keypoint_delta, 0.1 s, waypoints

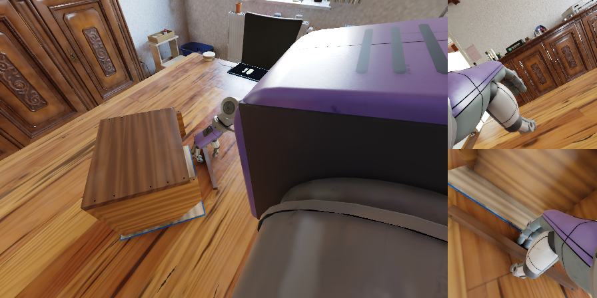R -64 535 425, 0 100 0, -96 0 -27, 39, tips 15 20 124, 24 74 126, 6 74 125, -10 40 66. L -570 248 -148, -38 85 37, 74 52 -43, 56, tips 15 -11 124, 24 -82 125, 7 -82 125, -10 -40 67. Base. Head -59 49. Camera 551, 0 76 65, 100 0 0

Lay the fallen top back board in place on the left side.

R501500500491500499504500502t500505500i500494500m500495500r500500500 L500500500503502498497498502t500501500i500500500m500499501r500500500 B500500500 E503500
